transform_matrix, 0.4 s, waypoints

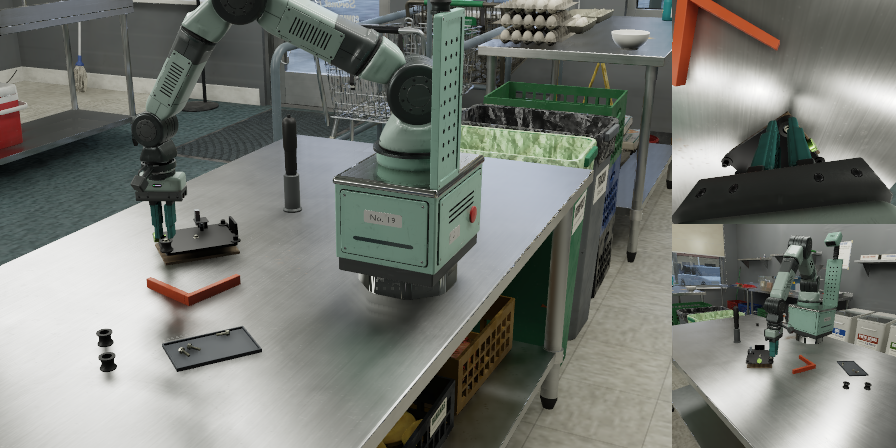R 480 158 79, 0 0 -100, 92 40 0, 15. Camera -629 1469 713, 44 -83 -35, -88 -47 -2
matrix: -0.398 0.918 -0.001 0.480 0.917 0.398 -0.004 0.158 -0.003 -0.002 -1.000 0.079; gripper: 0.015

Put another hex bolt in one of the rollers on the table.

matrix: -0.781 0.624 0.001 0.375 0.624 0.781 0.000 0.255 -0.001 0.001 -1.000 0.072
